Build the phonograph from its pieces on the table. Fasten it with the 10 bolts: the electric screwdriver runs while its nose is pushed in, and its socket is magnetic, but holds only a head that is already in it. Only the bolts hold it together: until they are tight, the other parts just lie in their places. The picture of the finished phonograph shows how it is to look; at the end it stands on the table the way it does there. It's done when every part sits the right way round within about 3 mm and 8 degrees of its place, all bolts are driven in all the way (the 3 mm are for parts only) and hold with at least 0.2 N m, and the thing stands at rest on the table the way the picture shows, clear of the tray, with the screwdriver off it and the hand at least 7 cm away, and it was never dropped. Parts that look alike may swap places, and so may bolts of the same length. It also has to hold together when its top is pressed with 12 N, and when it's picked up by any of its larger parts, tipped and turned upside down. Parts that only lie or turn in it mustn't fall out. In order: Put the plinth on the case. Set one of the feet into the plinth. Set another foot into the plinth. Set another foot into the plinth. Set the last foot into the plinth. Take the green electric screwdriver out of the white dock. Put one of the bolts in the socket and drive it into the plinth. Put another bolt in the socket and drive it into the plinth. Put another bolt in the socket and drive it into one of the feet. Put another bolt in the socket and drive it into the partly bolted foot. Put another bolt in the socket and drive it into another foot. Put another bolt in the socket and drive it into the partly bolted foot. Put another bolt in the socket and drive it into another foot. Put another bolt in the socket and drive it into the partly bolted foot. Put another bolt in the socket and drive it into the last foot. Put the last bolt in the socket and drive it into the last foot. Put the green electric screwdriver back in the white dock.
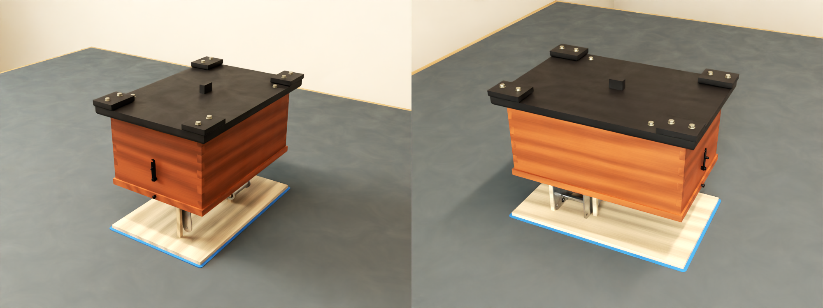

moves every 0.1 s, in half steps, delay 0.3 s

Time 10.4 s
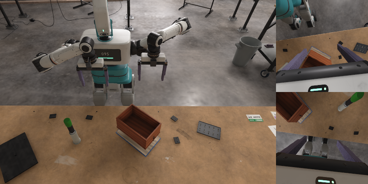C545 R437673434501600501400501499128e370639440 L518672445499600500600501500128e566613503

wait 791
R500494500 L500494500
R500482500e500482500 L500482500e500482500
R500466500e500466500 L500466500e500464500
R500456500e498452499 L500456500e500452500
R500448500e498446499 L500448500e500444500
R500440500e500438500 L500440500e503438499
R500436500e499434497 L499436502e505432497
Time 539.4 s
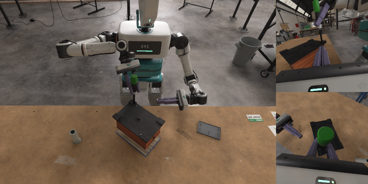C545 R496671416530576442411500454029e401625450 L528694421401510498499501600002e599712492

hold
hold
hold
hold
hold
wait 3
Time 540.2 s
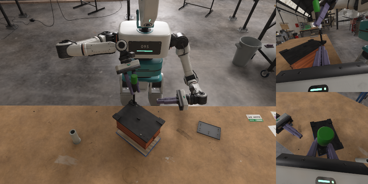C545 R496671416530576442411500454029e401625450 L528694421401510498499501600002e599712492

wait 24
R500512500
R500510500
R500502500
R500494500
R500484500e501486504
R504474499
R518460502500496500500
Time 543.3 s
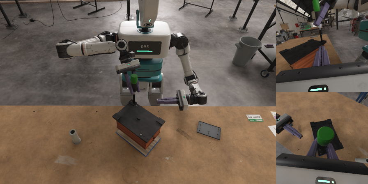C545 R496670416530576443411500454029e401625450 L528694421401510498498501600002e599712492

R535462503500492500500
R554466501498488499500
R571470500498484499500
R585472502500482500500
R591476504500480500500
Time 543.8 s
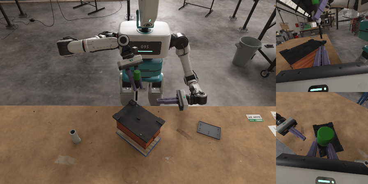C545 R502663416532576444413500451029e405620449 L528694420401511498499501600002e599712492

R588482501499482497500e562484476
R578488500499484497500
R559496500498486499500
R539502502498490499500 L500500500
R520504502
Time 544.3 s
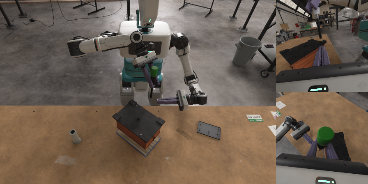C545 R525657417541576450422500437029e422615441 L528694420401510498498501600002e599712492

R508504501
R502502501
hold
hold
hold
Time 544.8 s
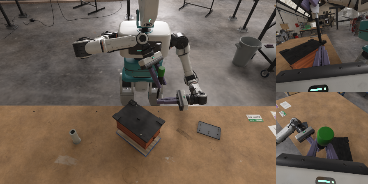C545 R532658417544576452426500433029e429615439 L528694420401510498499501600002e599712492

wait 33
R500502500
R502506501
R501510503
R501512503
R500514500
R500512500
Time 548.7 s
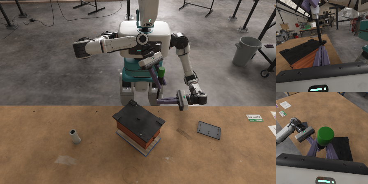C545 R532659417544576452426500433029e429616439 L528694420401511498498501600002e599712492

R500510500
R500508500
R500512500
R500514500
R499514502
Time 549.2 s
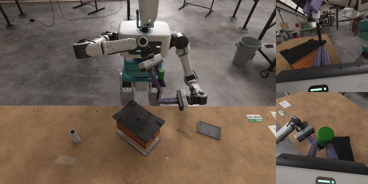C545 R533662417544576452426500433029e429617438 L528694420401511498498501600002e599712492

R499512502
R499512502
hold
L500494500
hold
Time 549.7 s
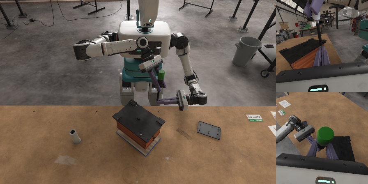C545 R533663417544576452426500433029e429618438 L528695420401512498499501600001e599712493

hold
hold
hold
hold
R498508499
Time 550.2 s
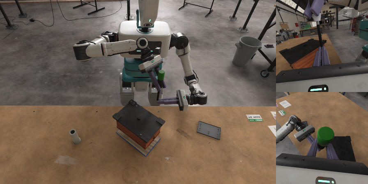C545 R533664418544576452426500433029e429618438 L528694420401511499499501600002e599712492

R498510499
R496510499
R498510499
R498510499
hold
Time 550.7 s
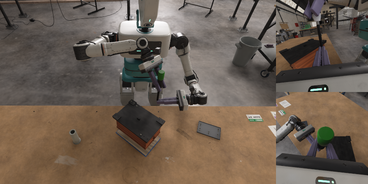C545 R533664417544576452426500433029e429618438 L528694420401511498499501600002e599712492

hold
hold
hold
hold
hold
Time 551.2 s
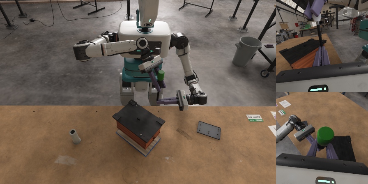C545 R532664417544576452426500432029e429618438 L528695420401512499499501600002e599712492

L499494502499500502515
R498506499 L500496500499500502513
R498502499
R501500498
hold
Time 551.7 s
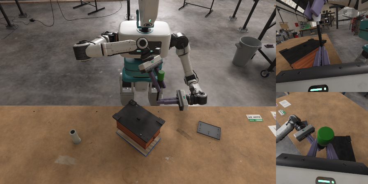C545 R532664417544576452426500433029e429618438 L528694420401512498499501600002e599712492

hold
R499496502
hold
hold
hold
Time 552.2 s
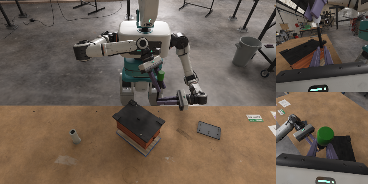C545 R532664417544576452426500433029e429618438 L528694420401511499499501600015e599712492

hold
hold
hold
hold
hold
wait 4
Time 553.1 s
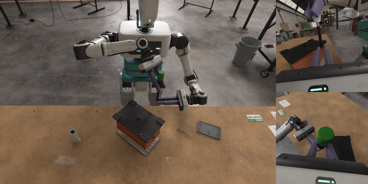C545 R532664417544576452426500433029e429618438 L528694420401511498499501600015e599712492

hold
hold
hold
hold
hold
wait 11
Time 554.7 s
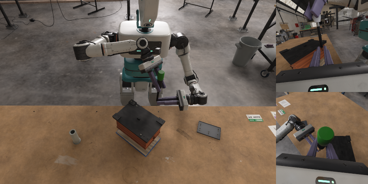C545 R532664417544576452426500433029e429618438 L528694420401511498499501600015e599712492

hold
hold
hold
hold
hold
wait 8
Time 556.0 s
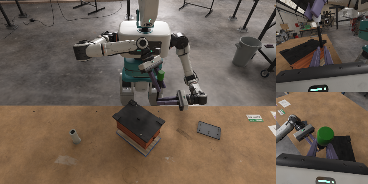C545 R532664417544576452426500433029e429618438 L528694420401511498499501600015e599712492

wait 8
L506500502
R498496499 L513502500
R490490497500502500500 L523504499503500499500
R480484491500506500500 L534506498507498498500e510496501
R460484487500510500500 L541508496516496495500
R442484479500514500500 L542512493528494490500
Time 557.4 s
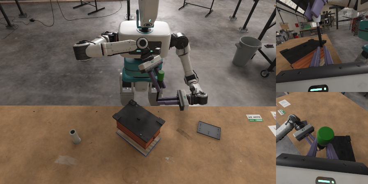C545 R532664417544576452426500433029e429618438 L529694420401511498499501600015e600712493

R419488470500520500500 L542516488541492484500
R407494464500524500500 L540520488552490481500
R401496462500526500500 L540522488559486481500
R398496463502526501500 L540522488559484479500
R400494464500526500500e442504538 L540524488559480479500
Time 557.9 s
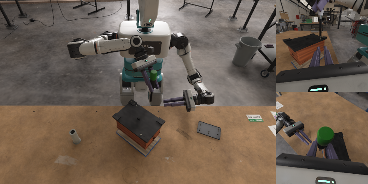C545 R519661412538576447419500441029e419618441 L540697419402518497493480598015e607708492

R400494464499526502500 L540524488559478479500e531474489
R404494465499526502500 L540524488557476479500
R407496464502524501500 L540522488555474478500
R410498467500522500500 L540522488555472478500
R421502472500520500500 L540522488555470478500
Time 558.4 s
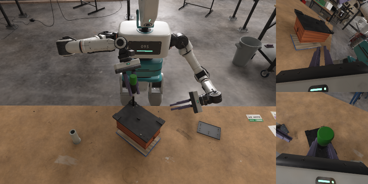C545 R492659401525576440407500462029e402620451 L551704416407537498472435570015e617700490

R442508479500516500500 L540522486553466479500
R463512486499510502500 L543522484551464479500e514476488
R483512494499506502500 L542524486549462478500
R494508498 L542524486547460477500
L540522488547458479500
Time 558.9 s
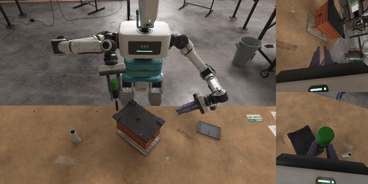C545 R471660393513576436402501481029e392625459 L562710412417556498445419518015e624692486

L540520488545456479500
L542520486543456478500
L542522486541454477500
L542522488540452479500
L543522491538450479495
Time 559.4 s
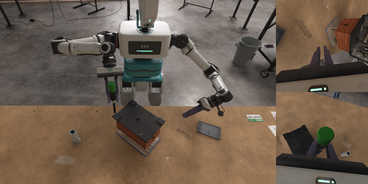C545 R468662392511576436401500484029e391626459 L573716409431572498435436460015e628686483

L544520489535448478500e499492489
L544518487532446479500
L545520485530446478504
L547522486528444478515
L545520485526442479500
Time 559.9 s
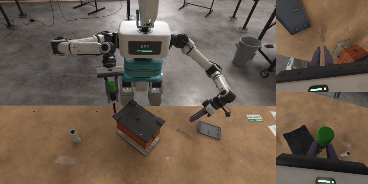C545 R468662392511576436401500484029e391626459 L585722406447585499455471416015e629682480

L544518487522442478500
L542520486520442477500
L542520486518440478485
L542518486515440480500
L542518486513440479500
